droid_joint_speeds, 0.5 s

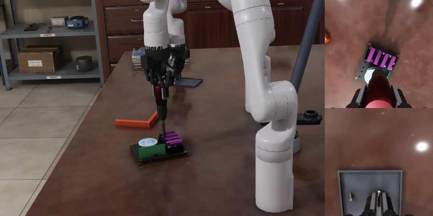R joints -38 45 16 100 -18 38 45, 383 -684 788, 0 0 -100, -33 -94 0, 7. L joints 67 25 33 96 -15 63 -75, 376 17 972, 0 -1 -100, -71 70 0, 37. Camera 175 1571 1524, 12 -92 -36, -99 -10 -7

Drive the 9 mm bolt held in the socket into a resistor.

[0.00, 0.00, 0.00, 0.00, 0.00, 0.00, 0.00, 0.90, 0.00, 0.01, -0.01, 0.02, -0.01, -0.03, 0.00, 1.00]
